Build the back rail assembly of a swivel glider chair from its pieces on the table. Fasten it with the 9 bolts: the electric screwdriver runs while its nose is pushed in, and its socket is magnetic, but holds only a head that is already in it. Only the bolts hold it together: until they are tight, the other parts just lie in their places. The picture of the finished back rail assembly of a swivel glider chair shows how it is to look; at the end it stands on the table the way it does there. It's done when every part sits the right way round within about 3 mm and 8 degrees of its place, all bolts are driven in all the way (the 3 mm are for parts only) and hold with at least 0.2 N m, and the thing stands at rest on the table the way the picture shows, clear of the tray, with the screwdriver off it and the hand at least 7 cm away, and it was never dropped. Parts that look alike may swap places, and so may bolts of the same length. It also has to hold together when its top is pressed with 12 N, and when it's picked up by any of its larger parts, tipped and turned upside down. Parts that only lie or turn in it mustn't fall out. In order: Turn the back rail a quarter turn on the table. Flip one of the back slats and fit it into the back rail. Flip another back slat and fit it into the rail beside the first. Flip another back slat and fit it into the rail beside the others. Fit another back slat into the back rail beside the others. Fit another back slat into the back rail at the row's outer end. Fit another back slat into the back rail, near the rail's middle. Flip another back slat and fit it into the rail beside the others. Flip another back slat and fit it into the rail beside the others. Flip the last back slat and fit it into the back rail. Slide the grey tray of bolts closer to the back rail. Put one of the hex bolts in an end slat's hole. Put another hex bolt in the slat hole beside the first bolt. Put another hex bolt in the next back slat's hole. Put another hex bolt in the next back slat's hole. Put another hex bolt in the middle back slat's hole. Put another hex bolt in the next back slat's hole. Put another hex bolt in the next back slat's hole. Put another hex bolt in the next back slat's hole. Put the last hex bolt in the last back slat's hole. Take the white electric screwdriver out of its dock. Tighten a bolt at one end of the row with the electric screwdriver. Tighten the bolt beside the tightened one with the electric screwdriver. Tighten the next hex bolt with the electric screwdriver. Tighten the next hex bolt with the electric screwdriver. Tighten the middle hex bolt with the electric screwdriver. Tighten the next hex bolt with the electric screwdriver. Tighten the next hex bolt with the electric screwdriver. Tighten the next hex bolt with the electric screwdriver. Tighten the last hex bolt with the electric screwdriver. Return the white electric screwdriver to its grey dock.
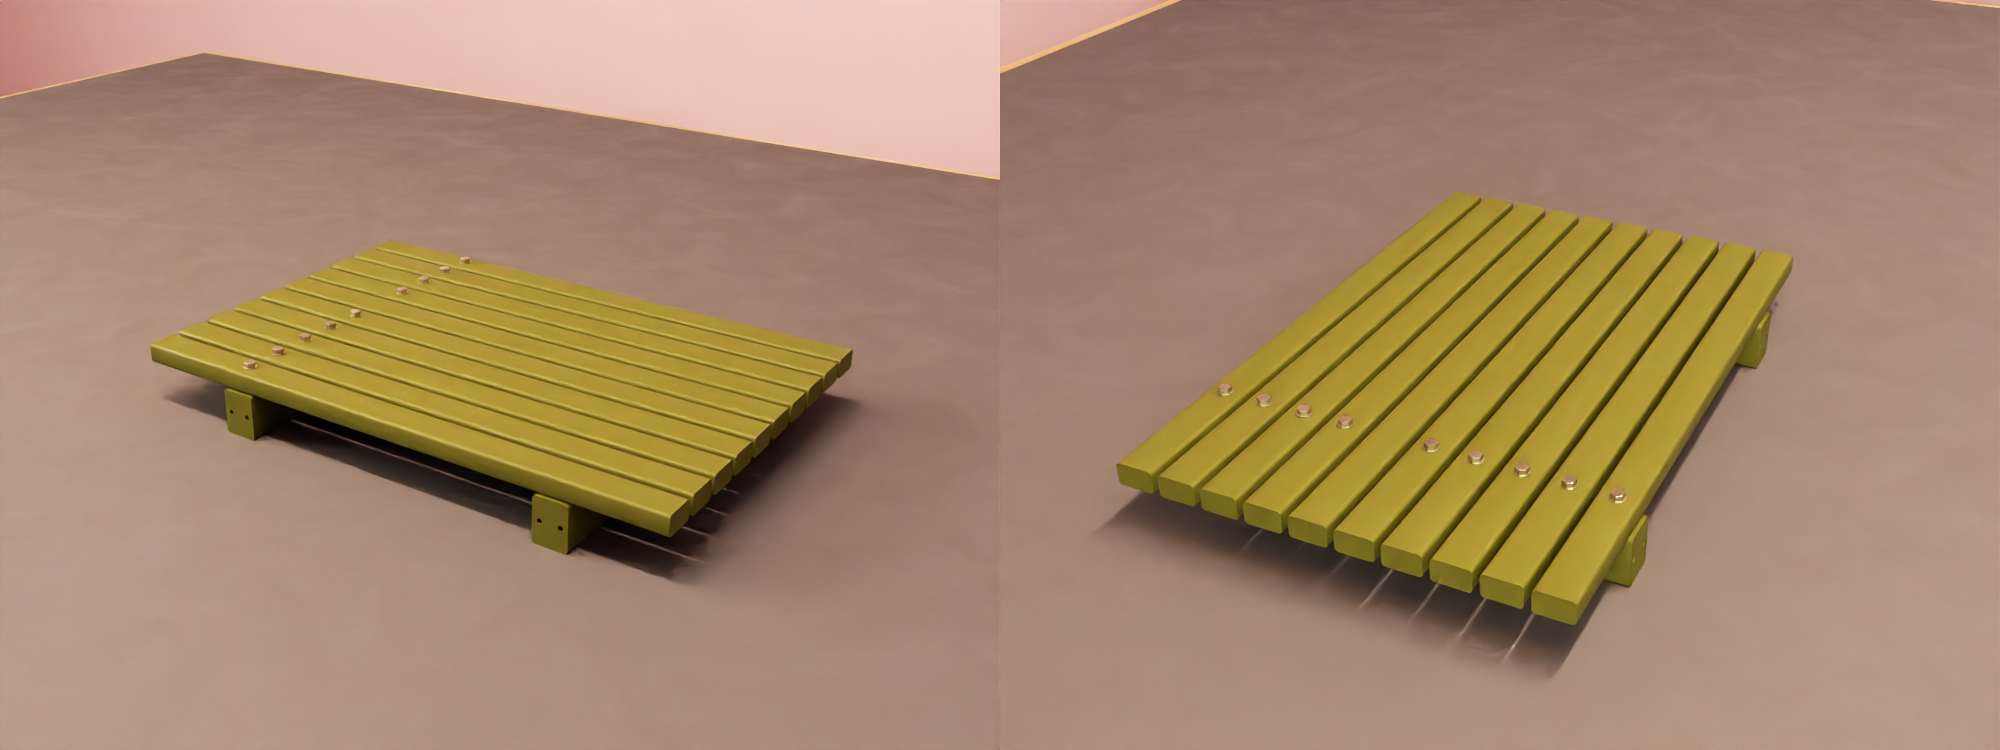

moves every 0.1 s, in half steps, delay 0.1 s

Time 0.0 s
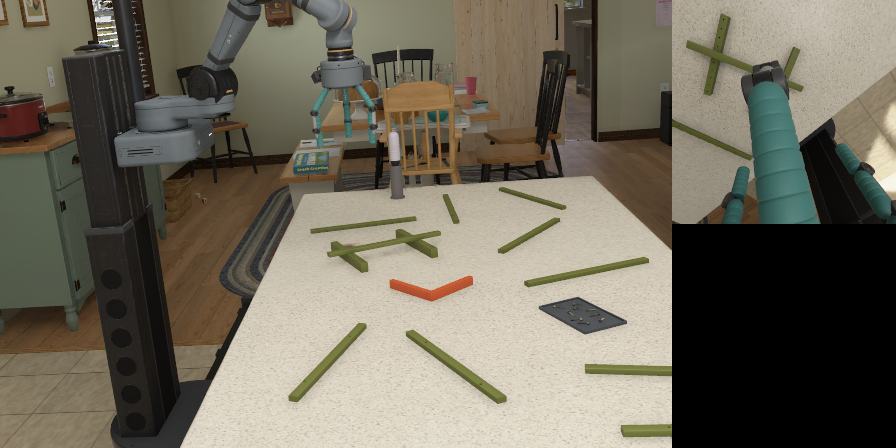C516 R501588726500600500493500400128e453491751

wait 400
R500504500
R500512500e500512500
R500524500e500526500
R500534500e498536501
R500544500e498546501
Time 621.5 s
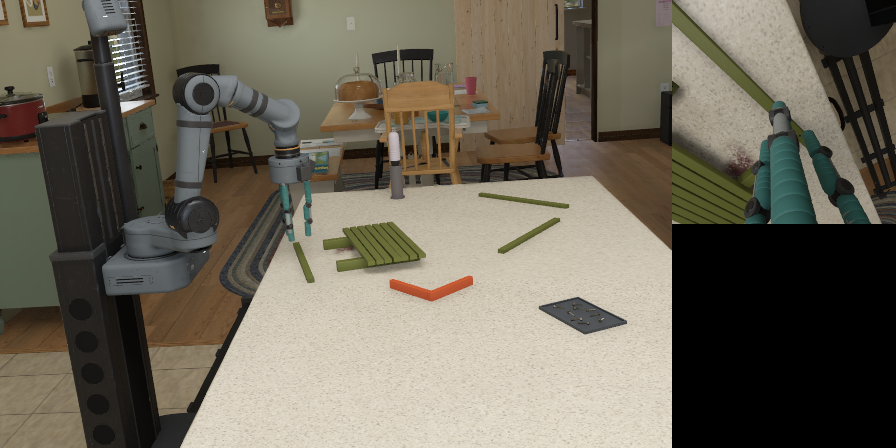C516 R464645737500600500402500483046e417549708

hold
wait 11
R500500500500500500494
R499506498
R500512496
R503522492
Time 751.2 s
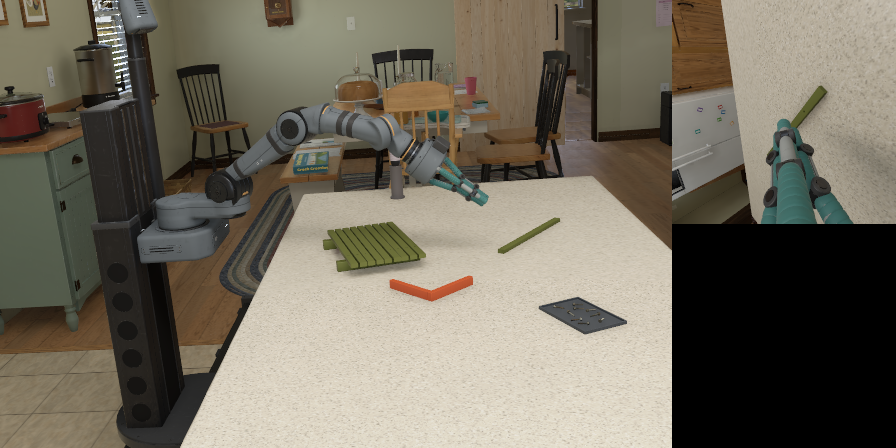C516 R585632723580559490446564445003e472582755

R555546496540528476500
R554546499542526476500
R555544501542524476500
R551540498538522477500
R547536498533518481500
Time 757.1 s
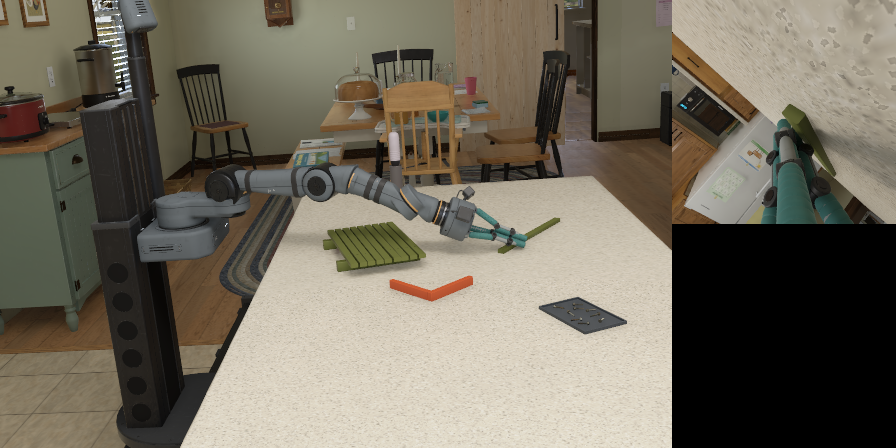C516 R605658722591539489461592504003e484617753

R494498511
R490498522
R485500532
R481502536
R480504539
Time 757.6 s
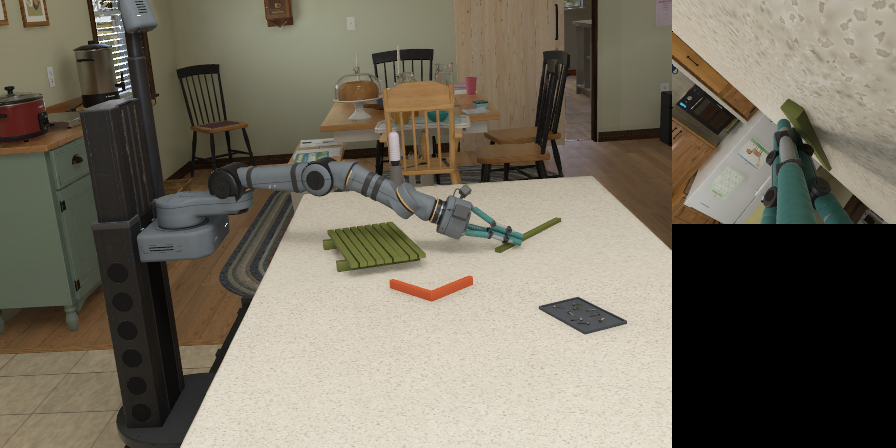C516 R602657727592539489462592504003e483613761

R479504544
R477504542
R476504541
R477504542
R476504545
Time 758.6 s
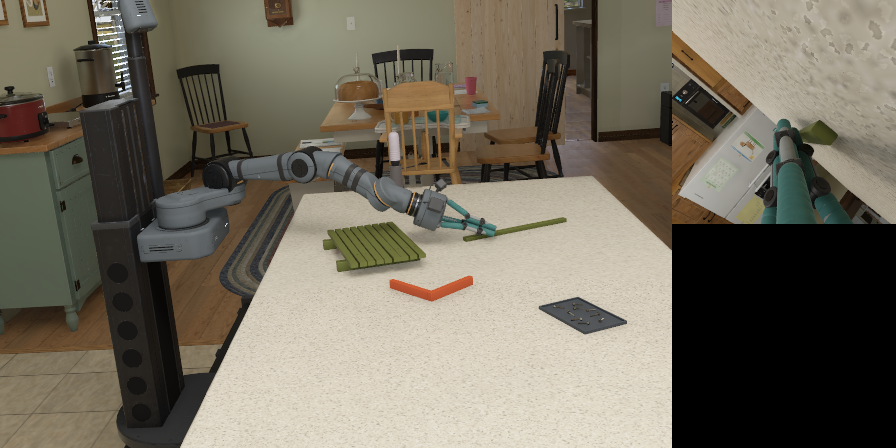C516 R589657750592539489462592504003e471610785

hold
hold
hold
hold
hold
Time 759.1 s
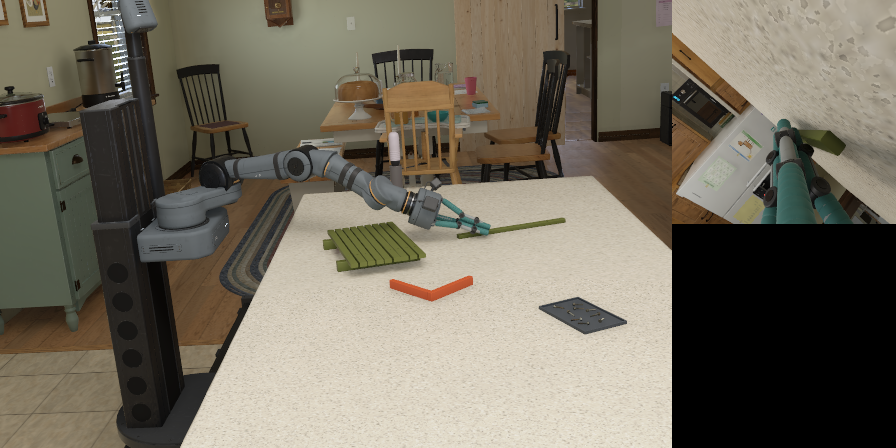C516 R587658752591539489461592504003e470610786

hold
hold
hold
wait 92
R500496500
R500488500
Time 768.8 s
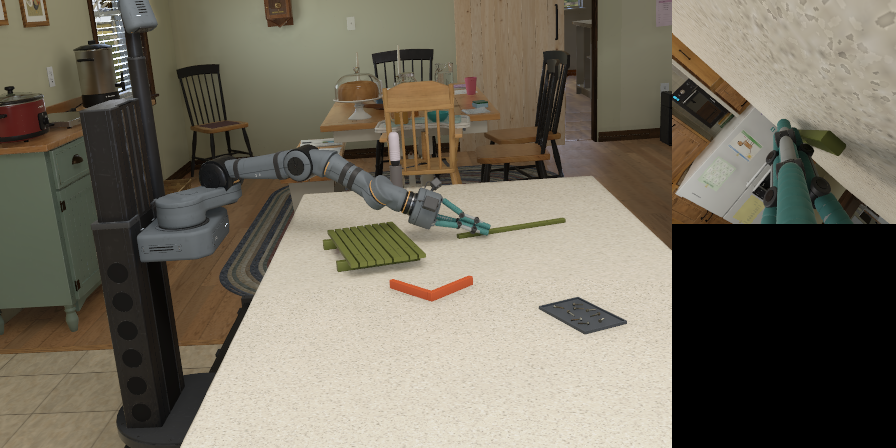C516 R587658752591539489461592504003e470610786

R498476501
R496462506499498503500
R495458513499496507533
R495460519498494510500
R495470524498494512500
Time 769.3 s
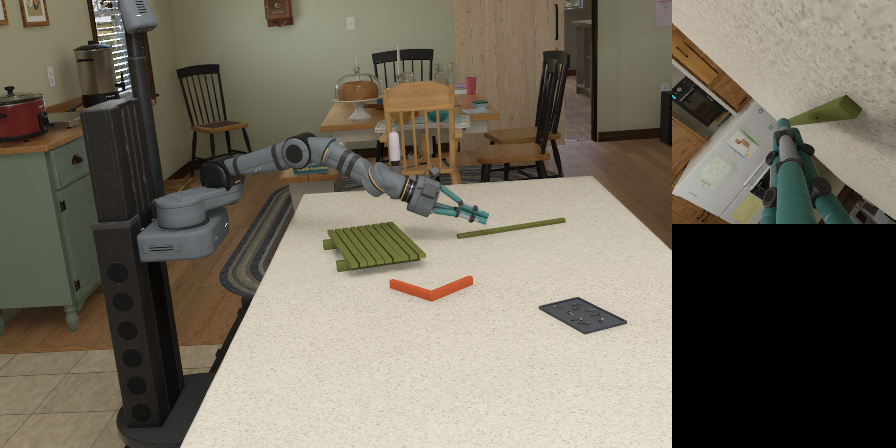C516 R586648755590543491457590502013e470598786

R492484523500494511500
R493494518499494509500
hold
R499500503501498502500
hold
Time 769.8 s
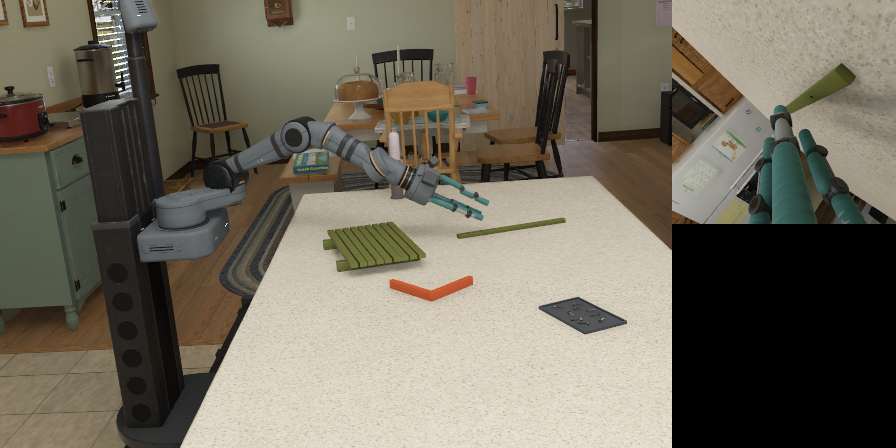C516 R585646759587548494452588500036e470590786

hold
hold
B500492500
B500477500
R500500496 B500461501
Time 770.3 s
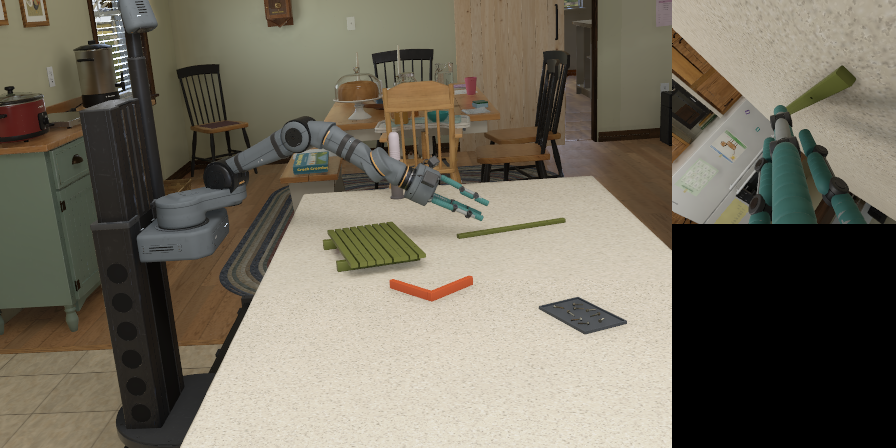C516 R585646756587548494452588500036e470590782

B500452501
B500452500
B500460500
B500475500
hold
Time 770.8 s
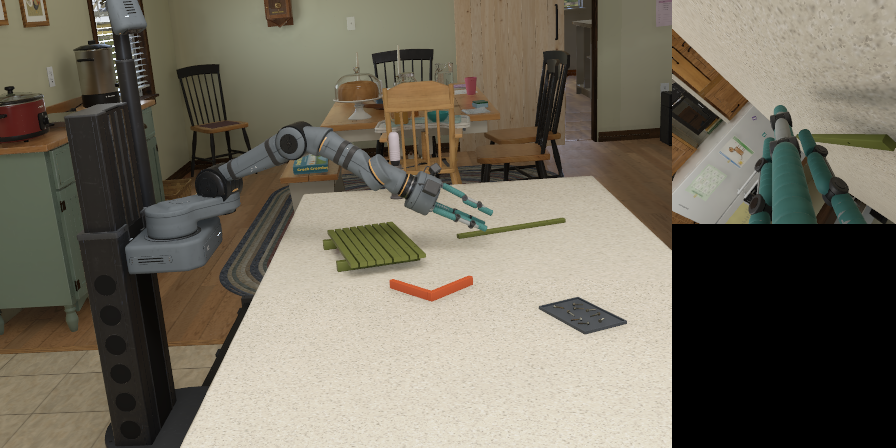C516 R583646732588548495452588501036e468590760

hold
hold
hold
hold
hold
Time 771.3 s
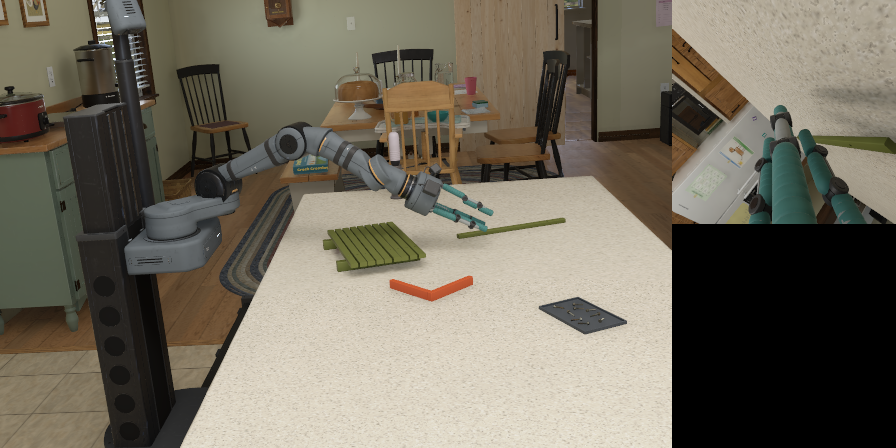C516 R583646733587548495452588500036e468590761

hold
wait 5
R498500505499498503500
R495498513499496507500
R490496528499492513500
R486496543500486520500
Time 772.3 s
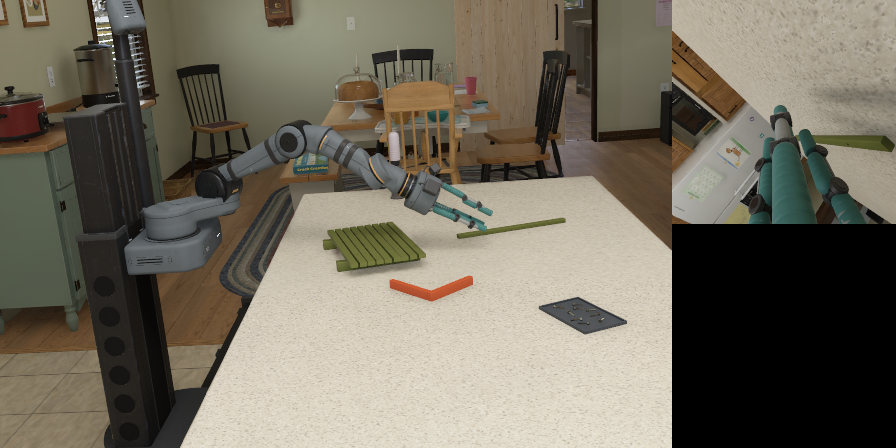C516 R582646735586551496449586499036e469585760

R480494556499480524500
R475492563500476526500
R474492561500476526500
R479494552501480523500
R484498539502484519500
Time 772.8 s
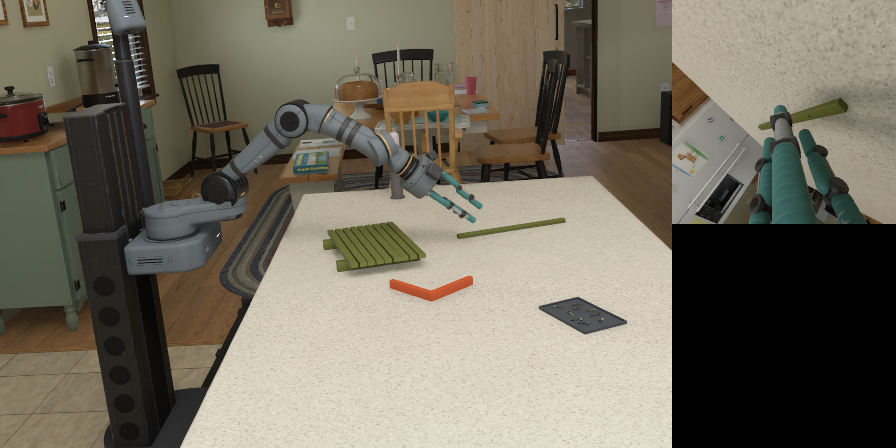C516 R577644751572568510433573487036e469574758

R489498526501488513500
R495500513
R498500505501498502500
R501500502
hold
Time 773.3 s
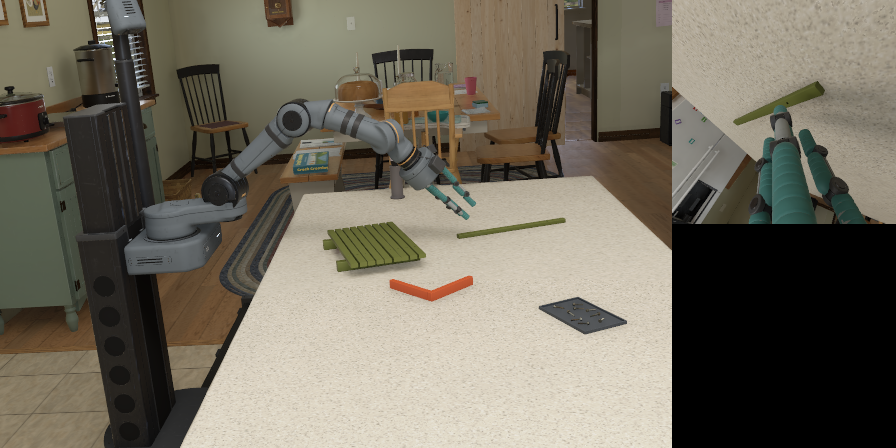C516 R575643756566574515428567482036e470575758

hold
hold
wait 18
R499504498500500500493
R497512497
R497524497
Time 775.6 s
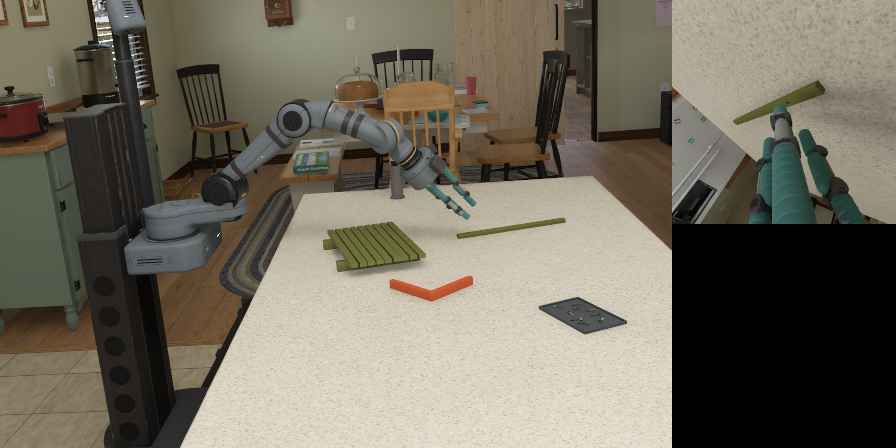C516 R575644755566574515428568482034e470575757

R497536497
R495544498
R494542496
R495534498500498500500
R497522497
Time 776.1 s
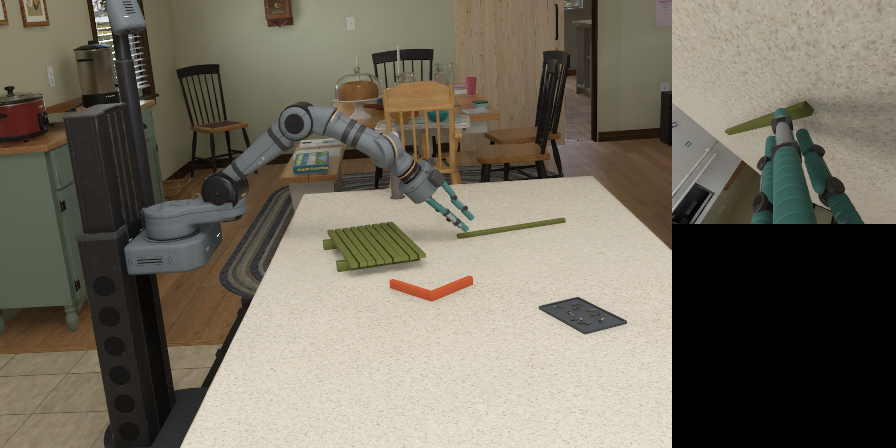C516 R573654755566574516428568482029e472577757

R499512498
hold
hold
hold
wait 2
R500504500
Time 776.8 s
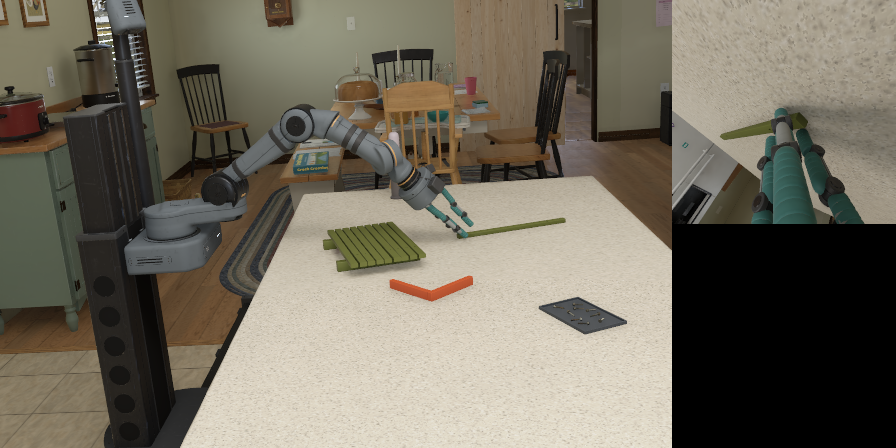C516 R573656755566574516428567482029e472578756

R500508500
R500510500
R500500500
hold
hold
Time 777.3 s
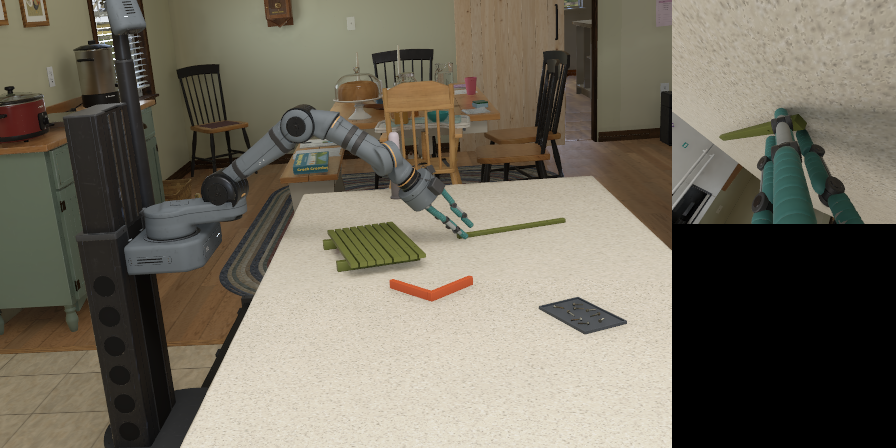C516 R573657755566574516428567482029e473578756

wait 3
R501500502500500500496
R501502502
R500504500500500500472
hold
R498504501
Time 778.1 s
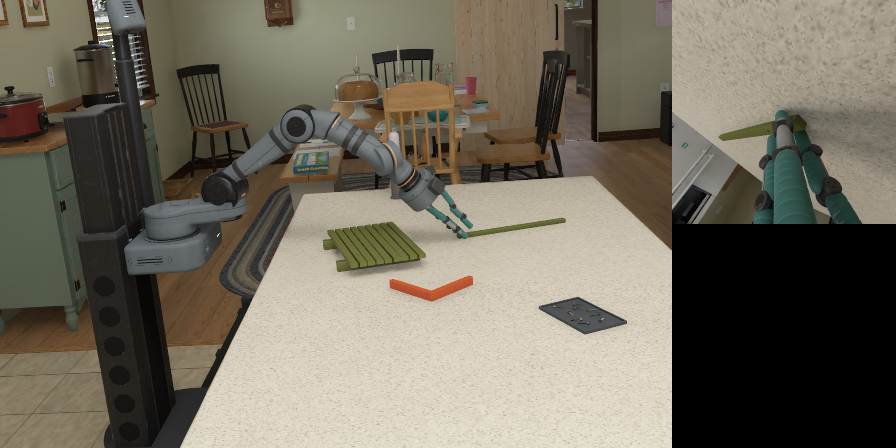C516 R573657755566574516429568482022e473578756

hold
hold
hold
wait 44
R500502500
R500494500
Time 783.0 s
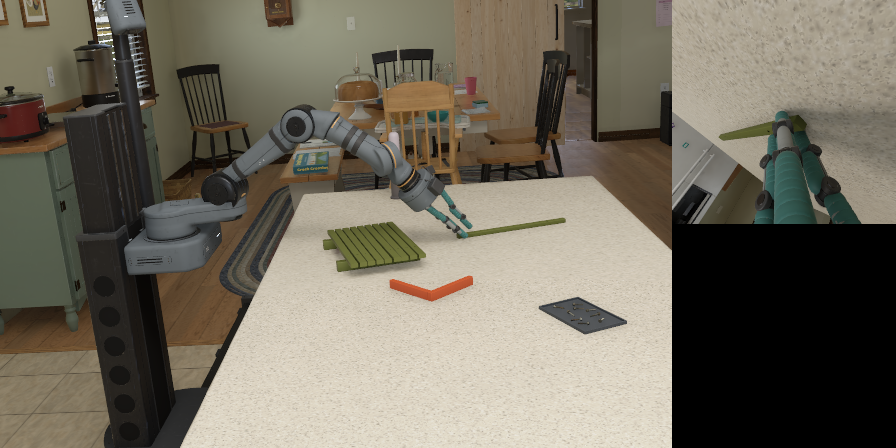C516 R573657755566574516429568482021e473578756

R501480502
R501452502
R500430500
R501412497
R502404499
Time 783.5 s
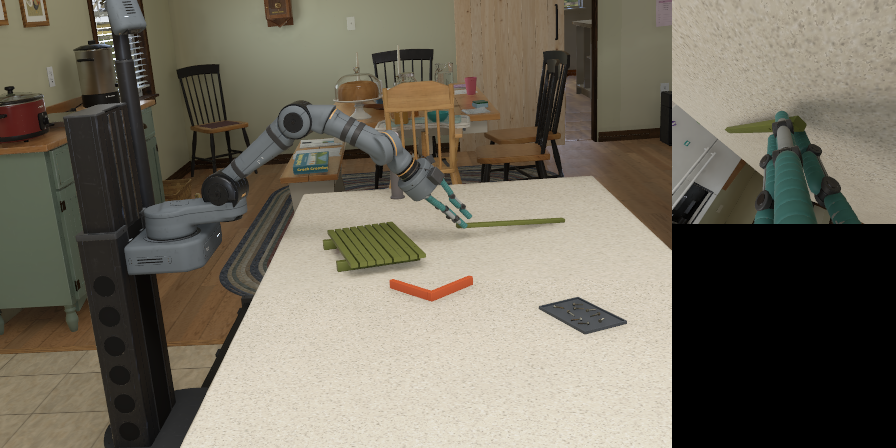C516 R573646755565574516428567482021e469574757

R499400503
R500400504498498496500
R501404506493494494500
R499410509485488491500
R497416512476482484500
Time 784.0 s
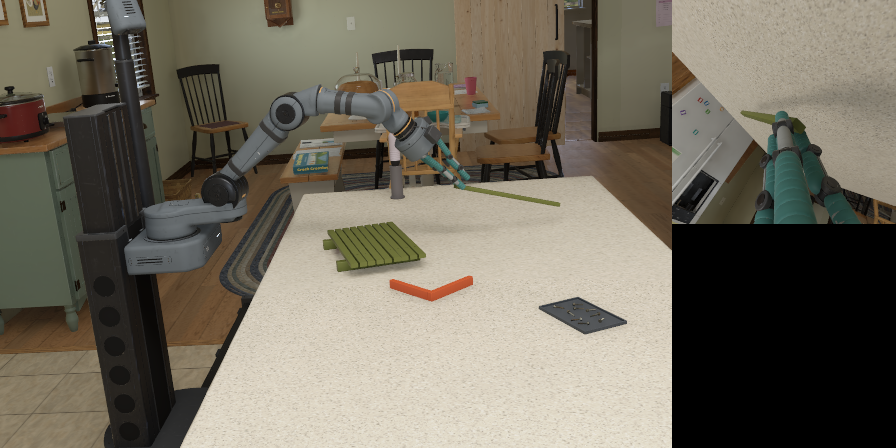C516 R573619756567573515430568477021e465569757

R491420515467478479500
R486426517463476479500
R486430517458476479500
R487434516455478480500
R490436517453478481500
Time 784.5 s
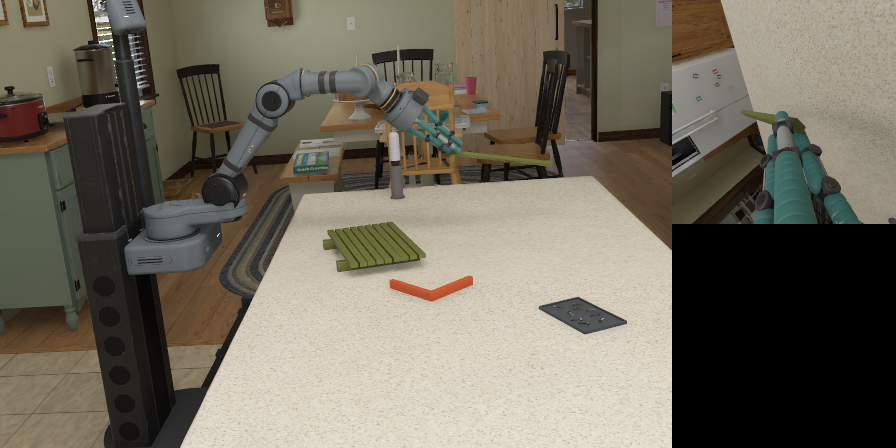C516 R570599759577563507452565441021e454559764

R490436517451480482500
R489436515452482484500
R491436515451484486500
R494438516449484487500
R496440517449486487500
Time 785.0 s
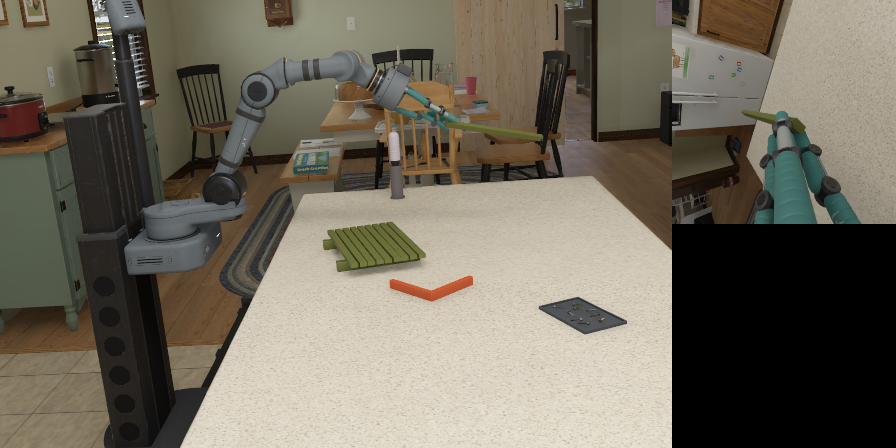C516 R567581764586551494474534410021e446555772

R494444516448488490500
R492456517449490491500
R490468517447492492500
R491484515446492495500
R491496515446494497500
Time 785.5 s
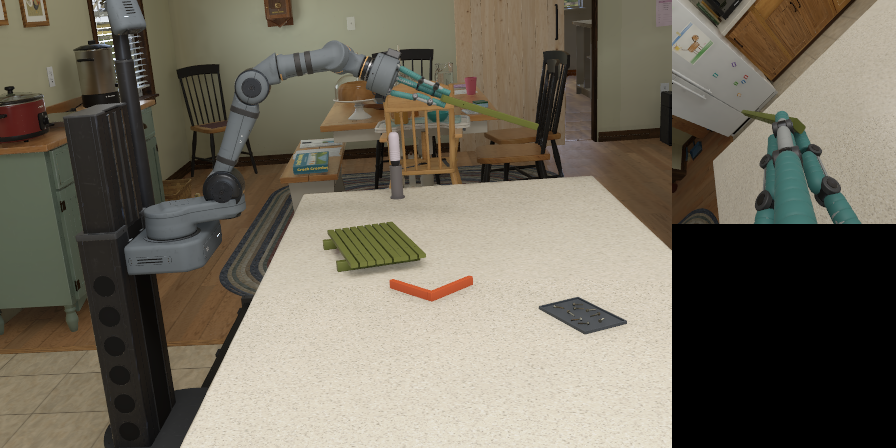C516 R565569768591538481485487402021e440554781

R492502512445496499500
R490504513447496503500
R490504513447498509500
R493504509447500514500
R494504511448500516500
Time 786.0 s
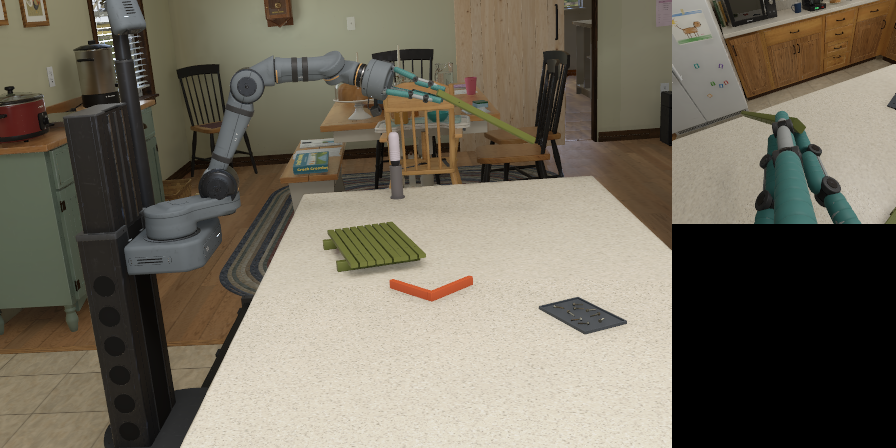C516 R563570772590529468492440421021e438555791

R493504514449498517500
R492502512450498519500
R492500512451498523500
R491502510454498524500
R491506508456498523500
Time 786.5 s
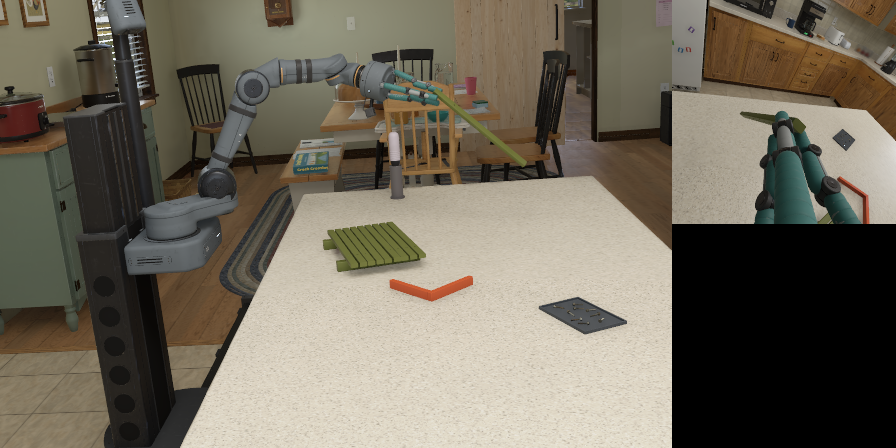C516 R561571775585528456508410458021e440557797

R489520509460498519500
R486538513469500515500
R482558514481500510500
R478576514490500507500
R475588513
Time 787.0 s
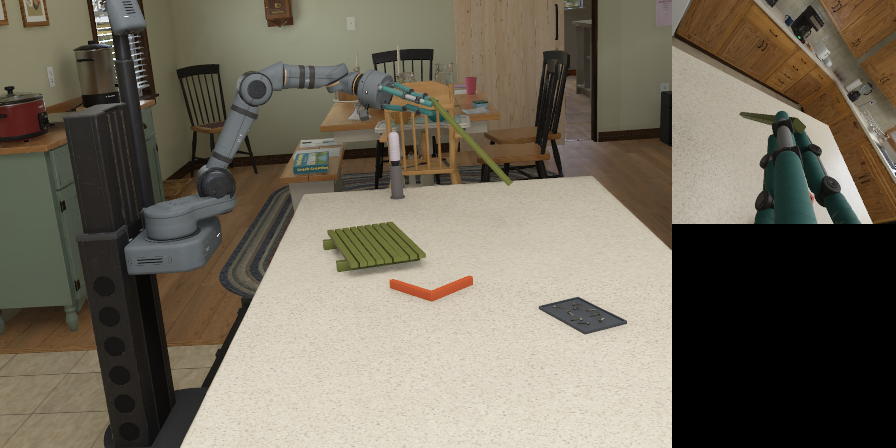C516 R557581778582526449522404486021e439558802

R473594514
R468592516502502506500
R459586522503502507500
R451578532507502510500e482504525
R444572541509500516500
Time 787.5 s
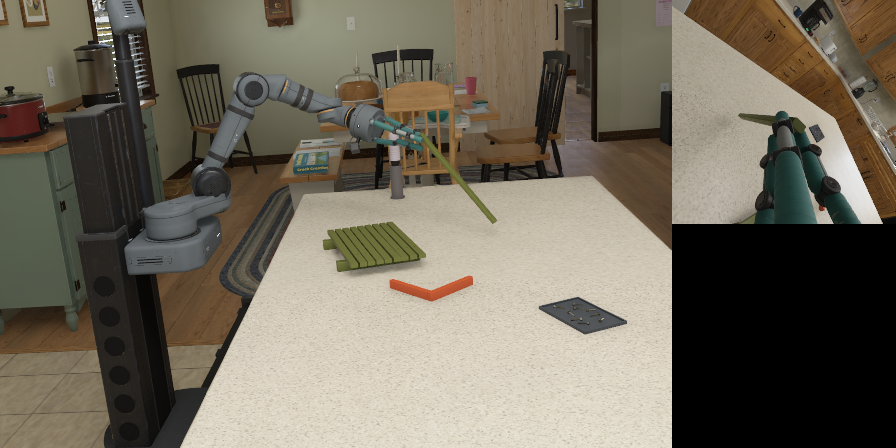C516 R548605783581530449526405485021e435559807

R436568544514502522500
R431568542519502529500
R428568541523500538500
R427568542527500543500
R431570542528500545500
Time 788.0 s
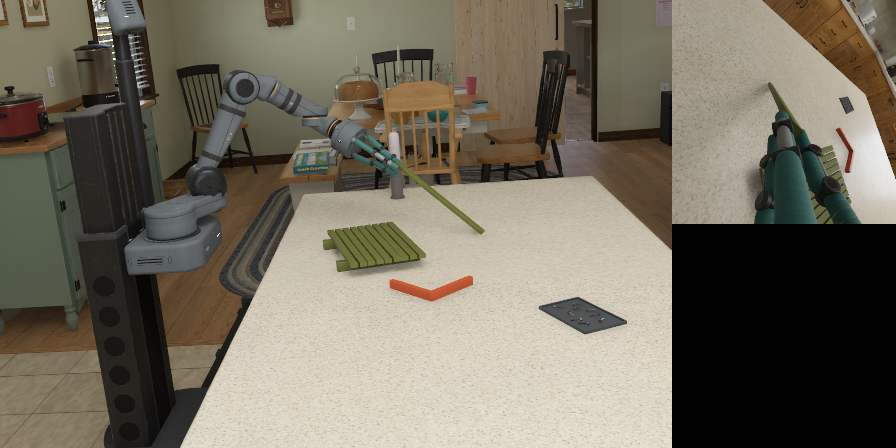C516 R529623795570555455547417471022e428556809

R435570541528500547500
R441566536531500548500
R449564535531500548500
R459562531532500549500
R466558527535498551500
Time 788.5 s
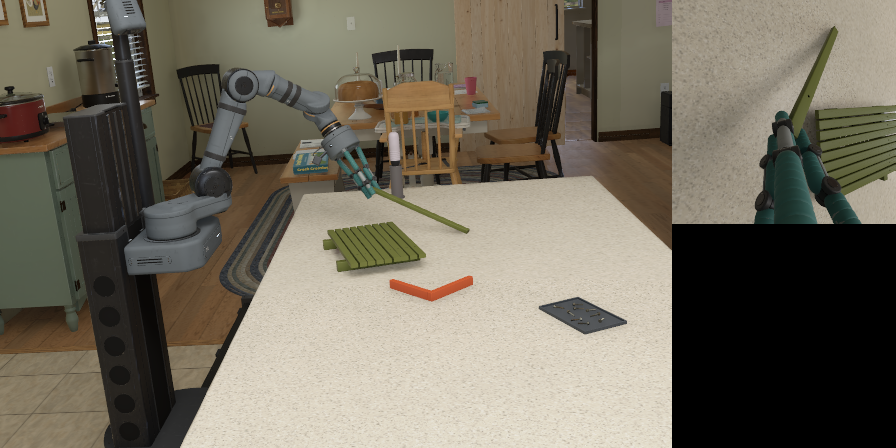C516 R513641804540587473574451454022e434556804

R473554523533498547500
R478550520531500541500
R484544518525500533500
R488536514519498524500
R493526505511498515500
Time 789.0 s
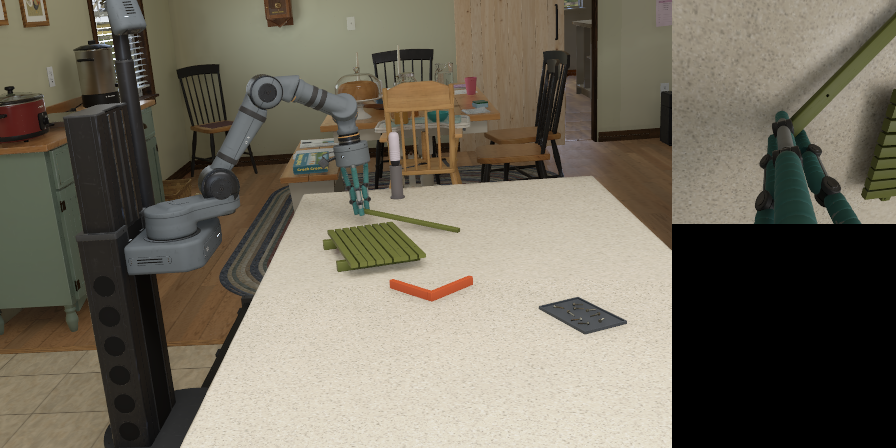C516 R507655810505600496585494447021e450562798

R496518502
R500512500
R500508500
hold
hold
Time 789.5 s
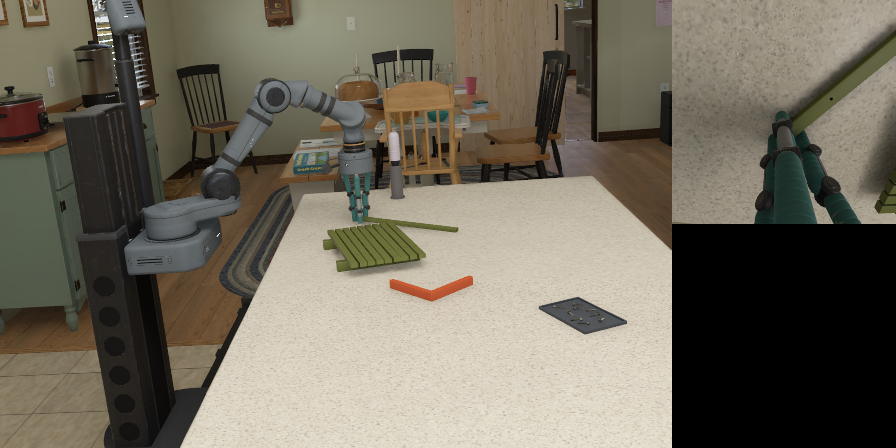C516 R506659810500600499585499447021e452563797

hold
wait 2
R500500500500500500514
R500500500500500500513
hold
hold
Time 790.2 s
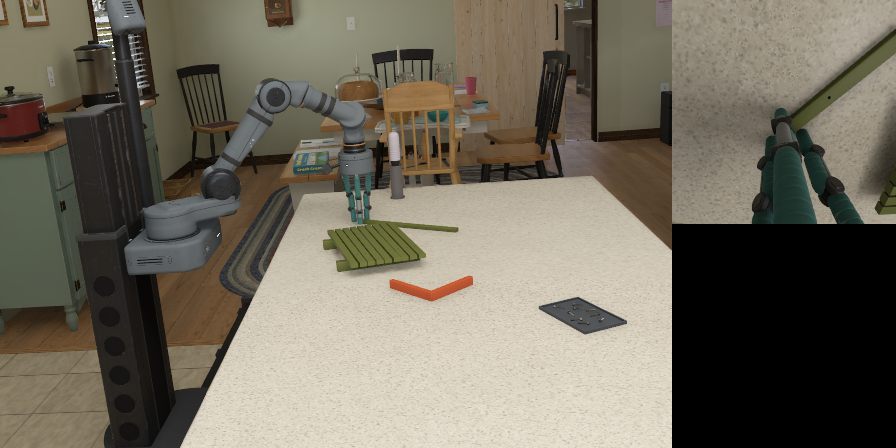C516 R506659810500600499585499447035e453563797

hold
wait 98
R500500500500500500512
R500492500
R500482500
R502472499500506500500
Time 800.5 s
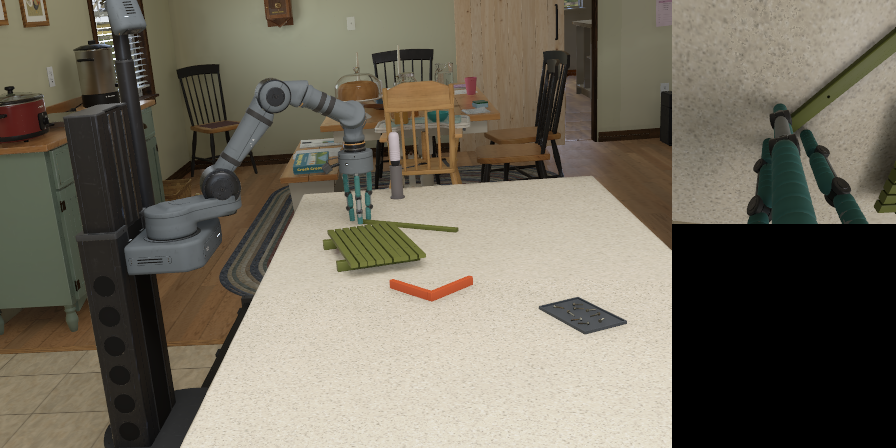C516 R506657810500600499585499447047e452563797

R503466497500514500500
R505466491500524500500
R508470488500534500500
R513480484500542500500
R516490480500548500500
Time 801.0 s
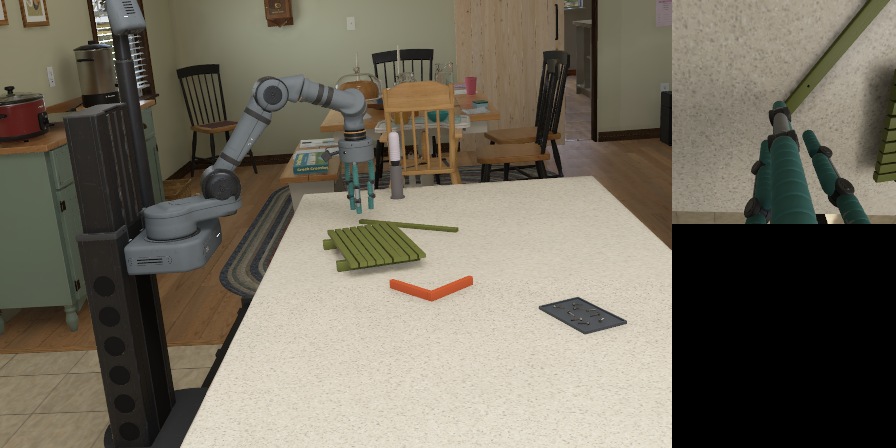C516 R508649808501600499569499427046e451562795

R516496480501550502500
R516496482500550500500
R520496481500550500500
R521494482500552500500
R526494480500552500500
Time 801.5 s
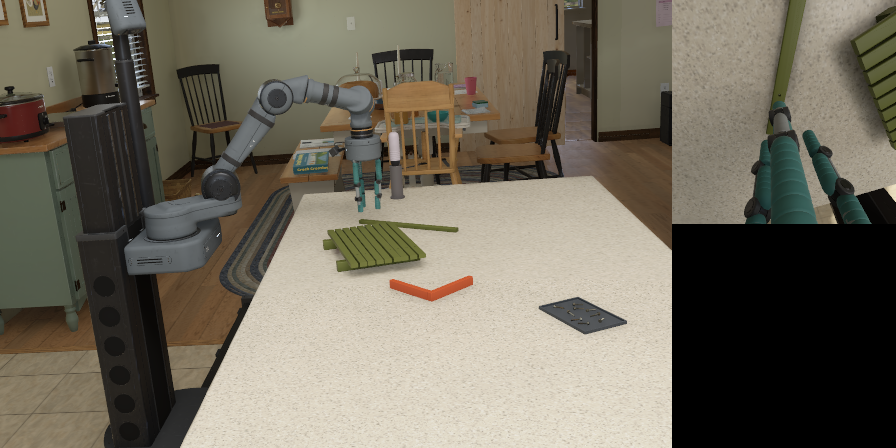C516 R513647802500600499526499403046e456565793

R532496482500550500500
R535496481499550498500
R537494480499550498500
R537494480500550500500
R537496480500550500500
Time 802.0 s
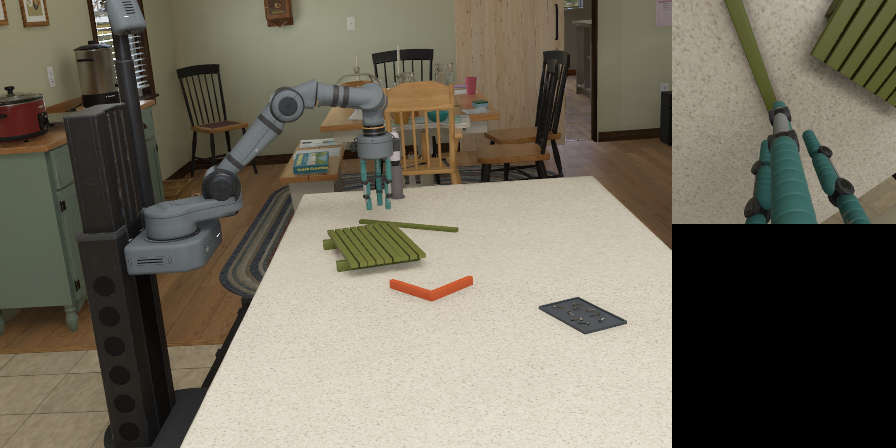C516 R522645797499600499478499403046e464571790

R533498481500546500500
R529496486501540497500
R521496489501528497500
R514496492500518500500
R509498496500510500500
